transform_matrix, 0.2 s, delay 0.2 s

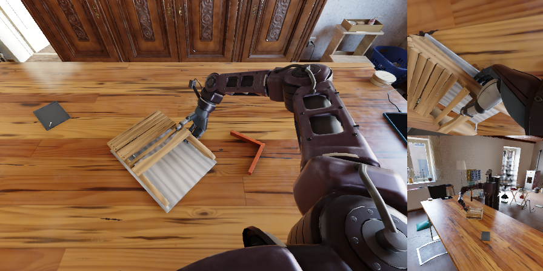R 498 -118 58, -28 93 -24, 6 -23 -97, 63, tips 12 2 105, 18 78 105, 3 78 106, -10 78 102, -23 79 90. Base. Head -24 53. Camera 119 -33 551, 55 -24 -80, -41 -91 0
matrix: 0.959 0.065 -0.276 0.498 0.284 -0.230 0.931 -0.118 -0.003 -0.971 -0.239 0.058; gripper: 0.063; thumb: 0.012 0.002 0.105; index: 0.018 0.078 0.105; middle: 0.003 0.078 0.106; ring: -0.010 0.078 0.102; little: -0.023 0.079 0.090
base: 0.000 0.000 0.000
head: -0.419 0.926

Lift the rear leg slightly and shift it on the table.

matrix: 0.959 0.065 -0.276 0.498 0.284 -0.231 0.931 -0.118 -0.003 -0.971 -0.240 0.058; gripper: 0.055; thumb: 0.012 0.005 0.105; index: 0.018 0.071 0.105; middle: 0.003 0.071 0.106; ring: -0.010 0.072 0.102; little: -0.023 0.072 0.092
